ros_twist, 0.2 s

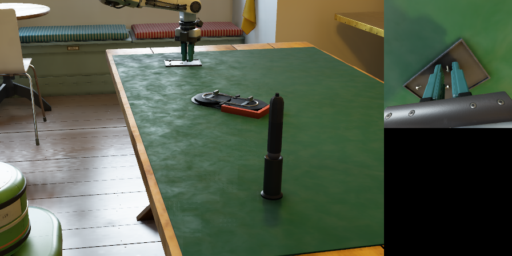R 777 444 19, 0 0 -100, 83 -56 0, 18. Base. Camera 336 -1912 578, 18 92 -34, 98 -19 0

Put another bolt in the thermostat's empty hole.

twist: {linear: {x: 0.001, y: -0.001, z: -0.013}, angular: {x: 0.00, y: 0.00, z: 0.00}}
gripper: {position: 0.013}
cmd_vel: {linear: {x: 0.000, y: 0.000}, angular: {z: 0.00}}
